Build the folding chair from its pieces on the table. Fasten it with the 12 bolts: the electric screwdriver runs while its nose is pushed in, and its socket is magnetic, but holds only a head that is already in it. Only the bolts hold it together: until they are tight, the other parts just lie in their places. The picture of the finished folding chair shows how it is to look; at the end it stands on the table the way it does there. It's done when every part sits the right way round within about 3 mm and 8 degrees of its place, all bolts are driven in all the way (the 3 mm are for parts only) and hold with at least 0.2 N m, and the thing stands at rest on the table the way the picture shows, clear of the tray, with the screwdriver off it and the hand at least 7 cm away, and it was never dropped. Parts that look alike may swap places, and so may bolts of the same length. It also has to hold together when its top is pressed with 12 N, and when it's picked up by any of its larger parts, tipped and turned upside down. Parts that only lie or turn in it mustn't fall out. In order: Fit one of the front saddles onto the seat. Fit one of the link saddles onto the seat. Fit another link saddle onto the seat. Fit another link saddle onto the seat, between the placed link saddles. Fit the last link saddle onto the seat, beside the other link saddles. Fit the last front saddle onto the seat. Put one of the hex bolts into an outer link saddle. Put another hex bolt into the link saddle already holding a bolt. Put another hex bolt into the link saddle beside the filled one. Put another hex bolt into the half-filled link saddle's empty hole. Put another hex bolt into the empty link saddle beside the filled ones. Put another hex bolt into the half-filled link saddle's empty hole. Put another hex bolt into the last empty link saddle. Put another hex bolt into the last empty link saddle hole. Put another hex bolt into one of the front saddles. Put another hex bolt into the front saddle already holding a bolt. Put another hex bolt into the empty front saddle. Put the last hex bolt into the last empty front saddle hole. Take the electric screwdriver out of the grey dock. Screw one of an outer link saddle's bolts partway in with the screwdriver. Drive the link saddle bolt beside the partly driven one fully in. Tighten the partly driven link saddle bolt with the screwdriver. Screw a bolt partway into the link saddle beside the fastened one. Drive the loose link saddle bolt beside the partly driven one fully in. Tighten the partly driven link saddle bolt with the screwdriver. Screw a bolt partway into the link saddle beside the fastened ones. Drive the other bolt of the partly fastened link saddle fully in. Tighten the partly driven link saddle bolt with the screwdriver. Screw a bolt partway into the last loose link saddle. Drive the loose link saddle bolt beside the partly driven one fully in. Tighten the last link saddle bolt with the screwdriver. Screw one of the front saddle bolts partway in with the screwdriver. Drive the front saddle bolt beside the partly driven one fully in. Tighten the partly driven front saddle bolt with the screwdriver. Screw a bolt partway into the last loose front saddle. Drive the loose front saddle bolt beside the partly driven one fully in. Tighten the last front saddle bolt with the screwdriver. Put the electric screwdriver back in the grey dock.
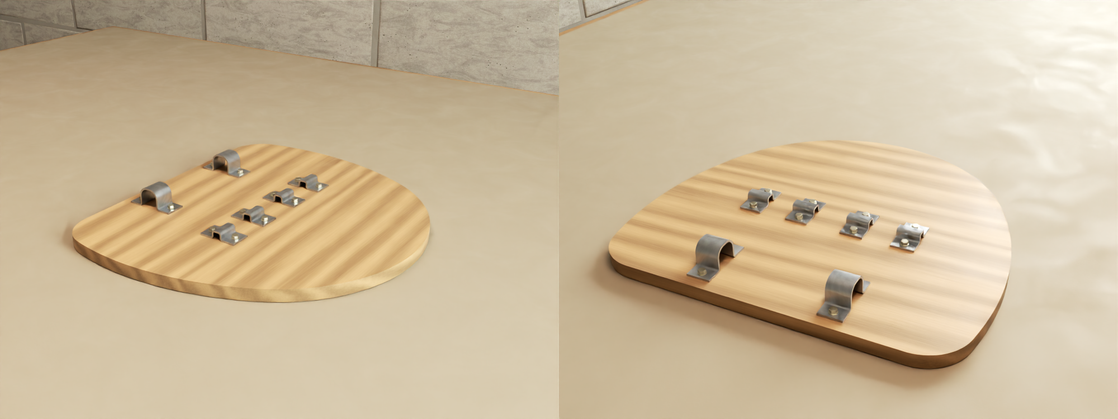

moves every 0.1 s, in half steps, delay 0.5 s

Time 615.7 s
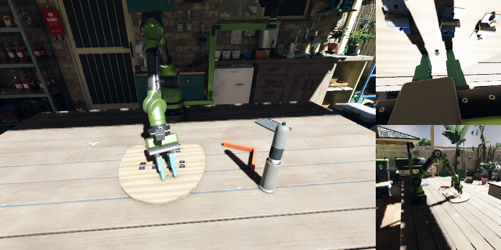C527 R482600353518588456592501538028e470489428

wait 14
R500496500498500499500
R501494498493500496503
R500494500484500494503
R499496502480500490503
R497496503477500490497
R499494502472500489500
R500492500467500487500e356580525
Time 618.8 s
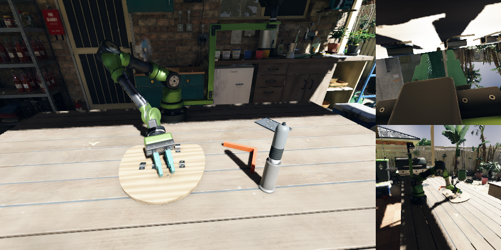C527 R481596353532545417593501537028e419517436

hold
hold
hold
hold
hold
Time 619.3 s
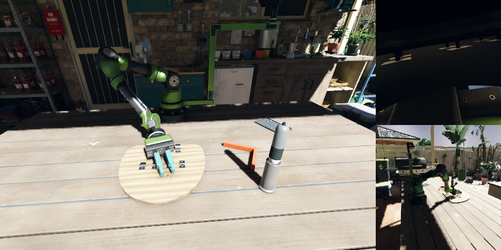C527 R482596354534537414593500536026e418520435

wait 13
R500502500
R499504502500502500500e507496492
R499506502e512494489
R500506500498502499500e513494488
hold
R500500500500502500500
hold
hold
hold
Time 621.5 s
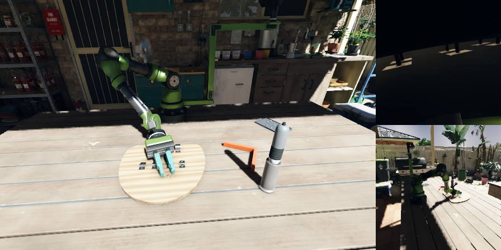C527 R481598354533537413594500535026e419519433

hold
R500500500500500500493
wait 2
R500500500500500500493
R500500500500500500493
R500500500500500500494
R500500500500500500496
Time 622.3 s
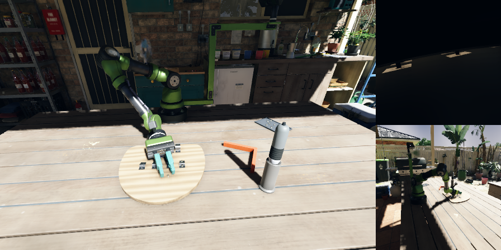C527 R481598354532537413594500534026e420518433

R500500500500500500497
hold
hold
R500500500500500500497
hold
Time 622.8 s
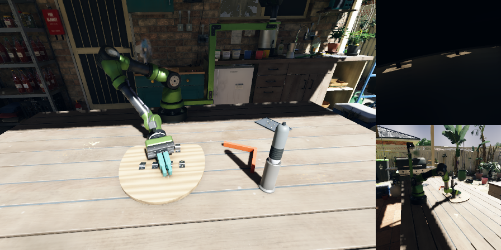C527 R481598354532537413594500534007e420518433

hold
hold
hold
hold
hold
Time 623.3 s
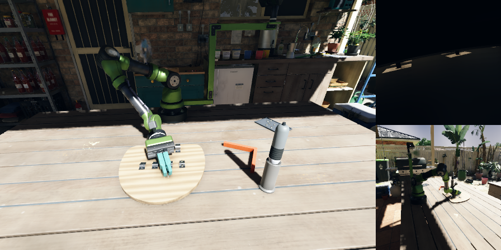C527 R481598354532537413594500534006e420518433

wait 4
R500500500502500501500
R500496500506500502500e517474499
R500490503513502506500
R499484504529504512500
R499482507541506514500
R498488509545510516500
R499496510546512514500e607420509
R502498513545510513500
R504500511539508510500
R502498507532508506500
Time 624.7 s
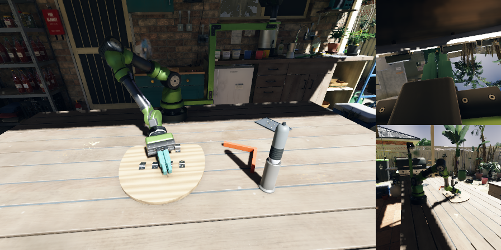C527 R481595355526556421595501532006e433501434

R500500506526506504500
R500500506524506506500
R500500506524506506500
R500498506524506506500
R499502507529508507500e567514487
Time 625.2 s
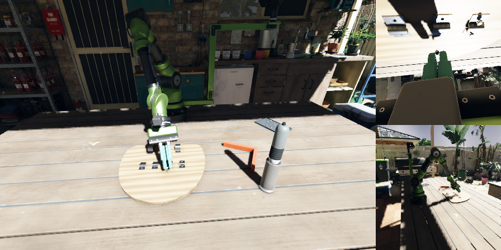C527 R481594357513583446597500524006e463485435

R499506513546514508500
R498508520560520510500
R497512521554520508500
R501516517539516505500
R502516510521508500500
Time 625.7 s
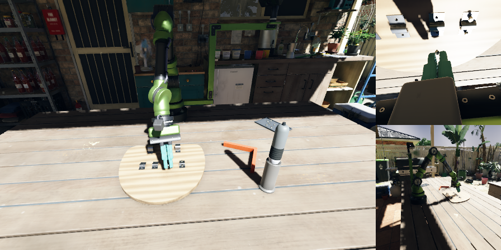C527 R482594358508593463598499519006e484486433

R502512504
R499506502
hold
hold
hold
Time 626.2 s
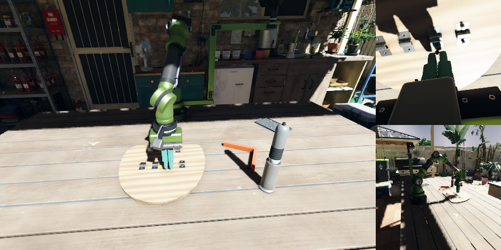C527 R482597363499600504600500504006e494496423

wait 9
R500502500
R500504500
R500506500
R500506500
R500506500
R500504500
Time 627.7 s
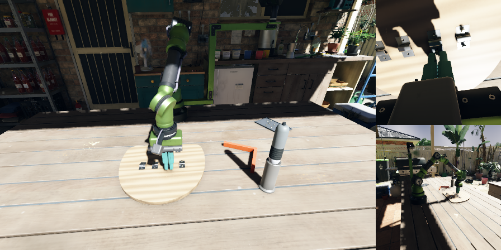C527 R482598363500600505600500504006e493496423

R500504500
hold
hold
R500502503
hold
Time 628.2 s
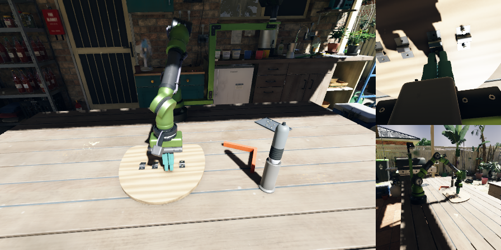C527 R482599363500600505600500504006e493496422

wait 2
R499502502
hold
R500502500
R501502498
R503502497
R501504498
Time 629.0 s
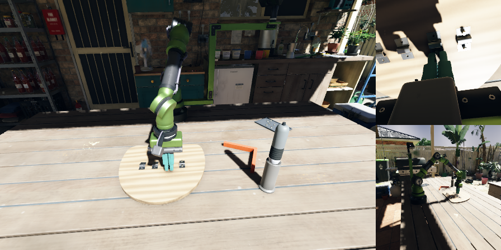C527 R482600363500600505600500504006e493496422

R498504499
hold
R497504500
R497502500
R496502502
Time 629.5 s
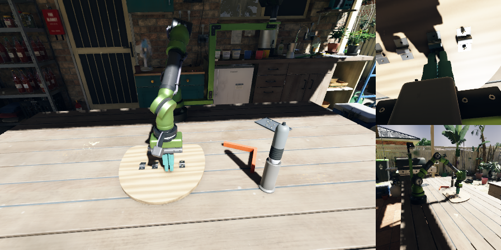C527 R482600363500600505600500504006e494497422

R497502503
hold
R499504504
R500504503
hold
R502502501
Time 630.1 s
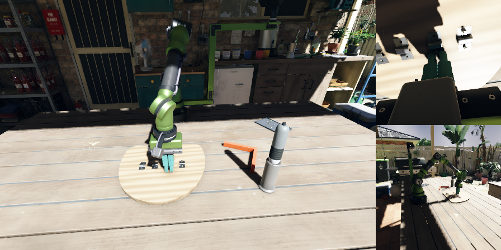C527 R481600363500600505600499504006e493497422

hold
R499502502
R499504502
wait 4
Re551520500
hold
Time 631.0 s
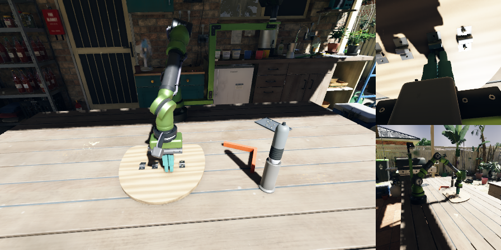C527 R482600363500600505600500504006e493497422

R499502502500500503520
hold
hold
hold
hold
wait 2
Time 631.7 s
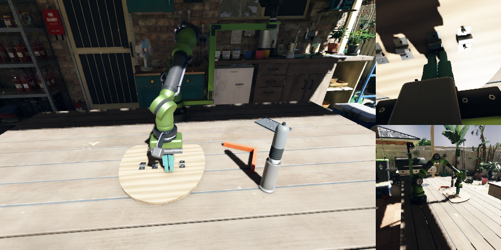C527 R482600363499600505600500504006e500499422

hold
hold
hold
hold
hold
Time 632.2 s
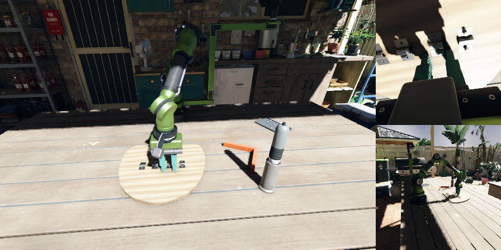C527 R481601363499600505600501504026e500500422

hold
hold
hold
hold
hold
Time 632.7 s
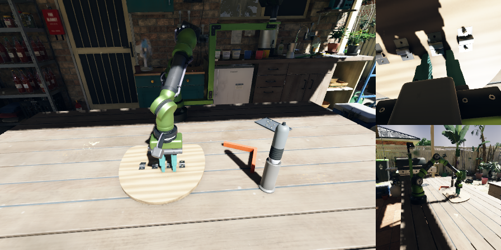C527 R481601363499600505600501504026e500500422

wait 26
R500496500
R499492502
R502484501
R502474501
R510470504500496500500
R522472511500490500504
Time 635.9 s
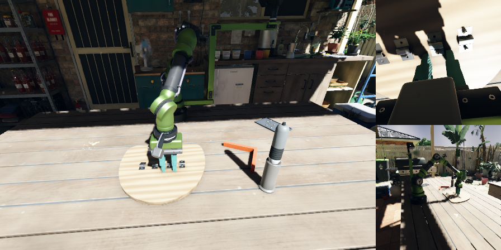C527 R481600363499600505600501504026e500499422

R543480524500482500500
R560488537500474500500
R577496546500468500500
R583500551500462500500
R586502554498460499500
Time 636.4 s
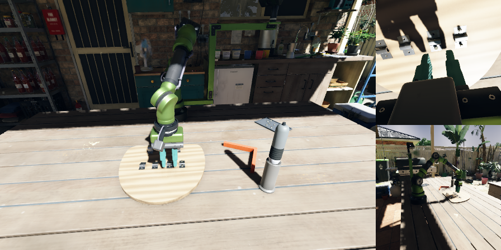C527 R484594364499600505600501507026e501496426

R586502554500460497500
R588500554501462498500
R588496554500462500500
R591496554500460500500
R593500552500460500500
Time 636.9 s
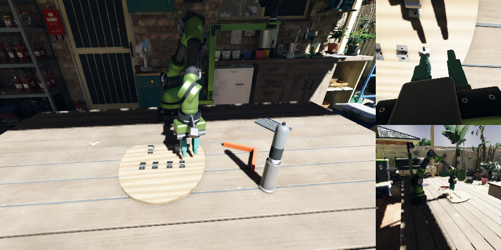C527 R503593376498600503593501537030e506489437

R593502552500460497500
R591500554500460497500e511498521
R588500554500462500500e507498514
R588500554500462500500e506500505
R590500552500462497500e510506501
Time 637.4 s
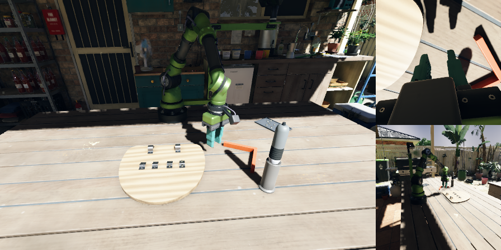C527 R528592391497600502573500568030e510486447

R591502551500460497500e514510496
R592502549501460498500
R591498551501462498500e524518494
R590500552500462497500e522520490
R587502553498460499500
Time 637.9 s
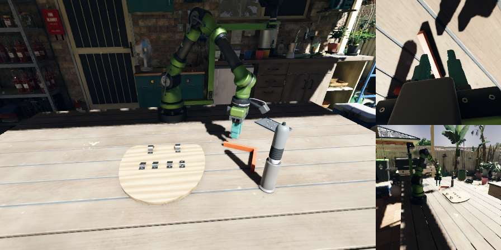C527 R554593406498600501541500591030e513487450

R587502555500460500500e532528491
R590498555501460498500e532532485
R591498551500462497500e534538485
R591500554500462497500e540546488
R590500552501462498500e544554486
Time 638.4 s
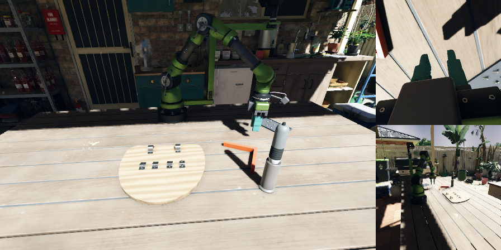C527 R576593419498600500508500600030e520492449

R588500551501462498500e546562487
R575506545501466498500e543564490
R559514536500472497500e537560495
R538524523500482497500
R521528513501492498500e515534495
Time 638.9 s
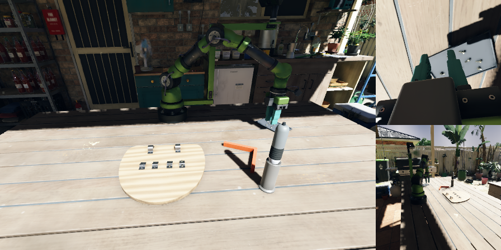C527 R600592433499600500472500596030e531503446

R509526505500496500500
R503520503
hold
R500504500
hold
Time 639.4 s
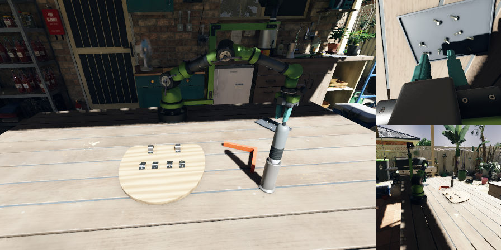C527 R614597442500600501452499588030e540517444

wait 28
R500500500500500500493
R498502499500502500500
hold
R498504499500504500504
R498504499498504499493
R496508499498504499500
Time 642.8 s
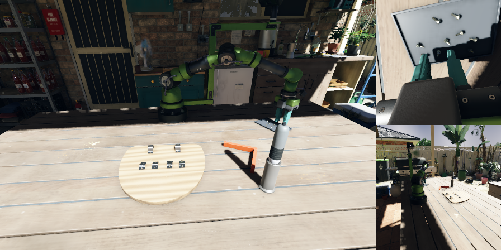C527 R615599442500600500452500588030e540519444

R498508499
R500510500500502500496
R500510500
R500510500
R500512500
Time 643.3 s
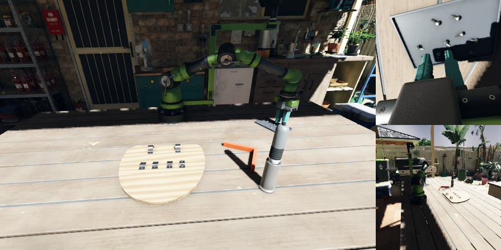C527 R614601442501600500455501589016e540518444

R500510500
R499506502
R500500500
hold
hold
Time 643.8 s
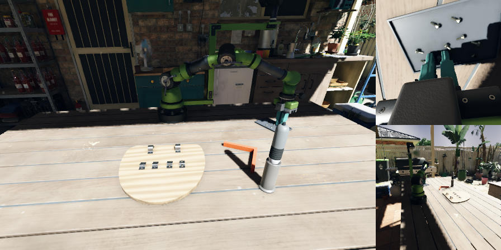C527 R614603442501600500455501590012e540520443

hold
hold
hold
hold
R500500500500500500497
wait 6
R500500500500500500497
hold
hold
hold
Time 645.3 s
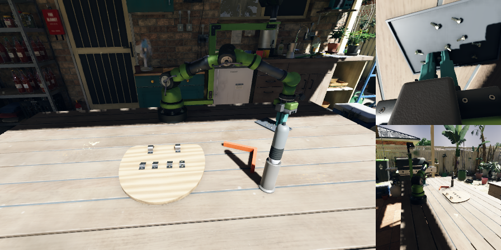C527 R614604442501600500455501589008e540520444

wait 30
R500498500
R500492500
R500482500
R498468499
R493458496
R475458492500504500500
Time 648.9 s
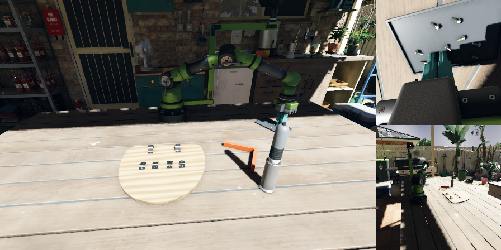C527 R614603442501600500455501589006e540520444

R455464484502508501500
R434476472502512501500
R415490463500514500500
R405498459500516500500
R401498458500518500500e426450475
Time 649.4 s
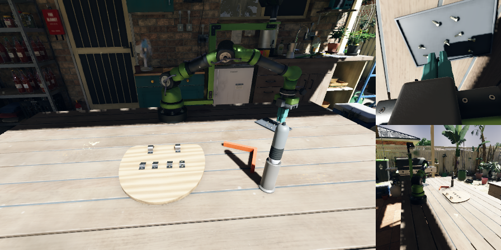C527 R612595441501600500456501590006e537514443

R401498458502518501500
R400498460502516501500
R401498461500516500500
R401498458499518502500
R401500458500518503500
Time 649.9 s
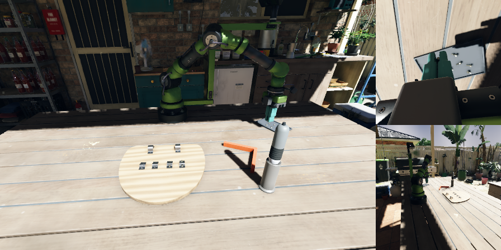C527 R589592431501600500469501595006e520499437

R401502458502516501500
R402502459502516501500e441476504
R404502461500518500500
R402500459499518502500
R399498457500516503500
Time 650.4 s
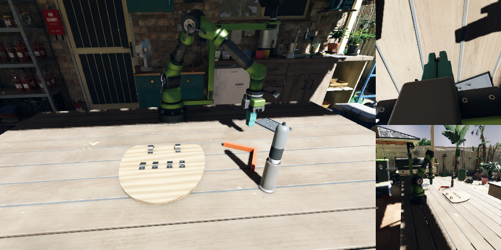C527 R563592420501600500484500599006e502488437

R399496457502516501500
R398498458500518500500
R400502460500518500500e457492510
R400504462500516500500
R398502461499516502500
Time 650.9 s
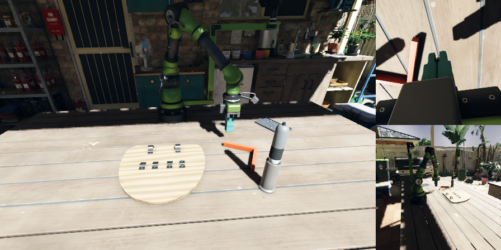C527 R536592409501600500500500600006e488482440

R398500458500518503500
R399500457502518501500
R401500458500518500500
R402500459500516500500
R410504460499516502500e462510485
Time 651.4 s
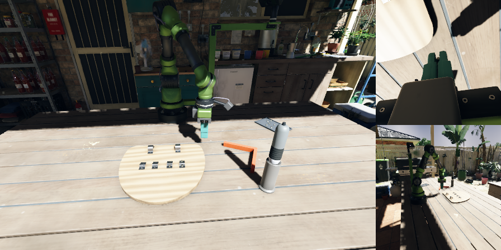C527 R509592398501600500516500599006e477480443

R424512468499512502500
R443522477500510500500
R469530486
R487532494
R496524499
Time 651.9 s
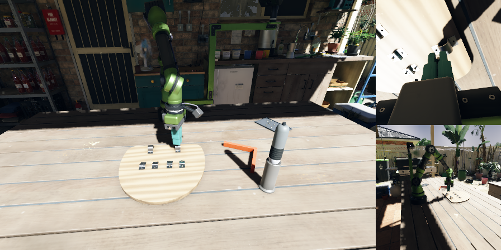C527 R481593386501600500533500595006e468481441

R497516500
hold
hold
hold
hold
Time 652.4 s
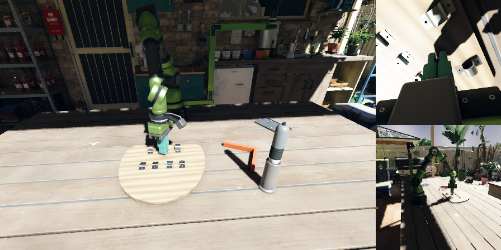C527 R474599384501600500535500594006e463485436

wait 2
R500502500
R500506500
R500510500
R500510500
R500510500
R500500500
R500500500500500500506
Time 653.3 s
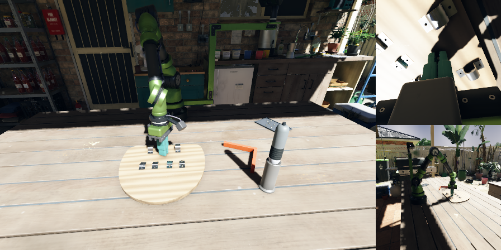C527 R474601384501600500535500594006e463485435

hold
hold
hold
hold
R500500500500500500522
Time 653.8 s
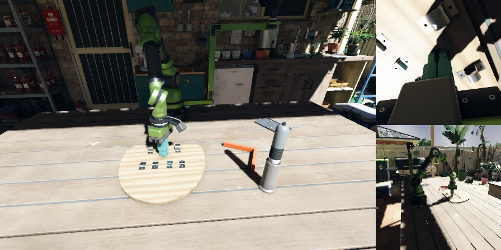C527 R474601384501600500535500594006e463486434

hold
hold
hold
hold
hold
